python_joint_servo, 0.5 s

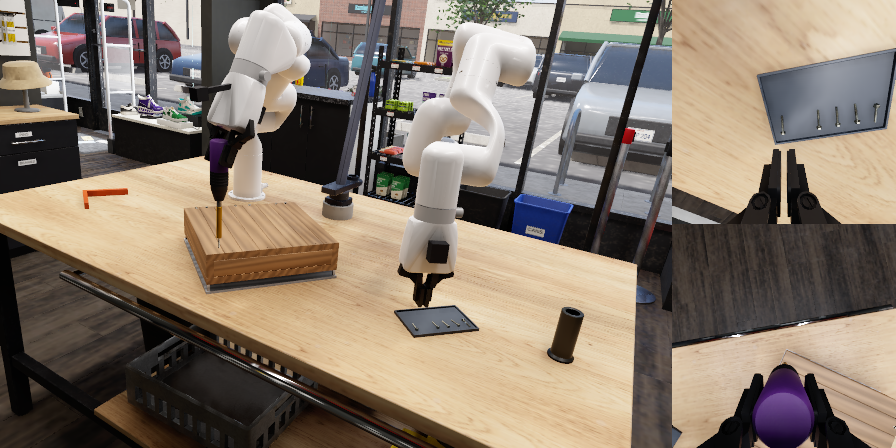R joints 78 41 -59 71 21 65 -142, 612 69 303, 41 -6 -91, -18 -98 -2, 36. L joints -73 13 54 135 -20 35 34, 488 477 85, 6 4 -100, -62 79 -1, 5. Camera 1324 738 522, -82 -46 -34, -51 85 9
right.servo_j([1.358, 0.723, -1.025, 1.246, 0.360, 1.132, -2.486])
right.gripper.move(0.036)
left.servo_j([-1.273, 0.227, 0.938, 2.348, -0.345, 0.613, 0.593])
left.gripper.move(0.005)

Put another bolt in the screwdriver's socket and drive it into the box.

right.servo_j([1.377, 0.717, -1.027, 1.282, 0.355, 1.106, -2.481])
right.gripper.move(0.001)
left.servo_j([-1.320, 0.185, 0.936, 2.384, -0.296, 0.604, 0.563])
left.gripper.move(0.007)
